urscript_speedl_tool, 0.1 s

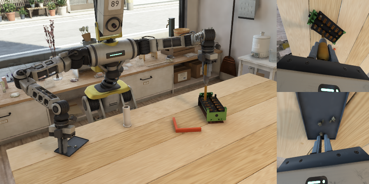R -392 742 1062, -5 98 -20, 97 0 -23, 10. L 347 510 1395, 0 100 0, 40 0 -92, 30. Base. Camera 760, -2 40 92, 100 5 0

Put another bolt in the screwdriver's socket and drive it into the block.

speedl(in_tool([-0.006, 0.003, -0.003, 0.01, 0.00, 0.04]), a=5) # right
rq_move(254) # right
speedl(in_tool([0.000, 0.000, 0.000, 0.00, 0.00, 0.00]), a=5) # left
rq_move(209) # left
set_base([0.000, 0.000, 0.00])
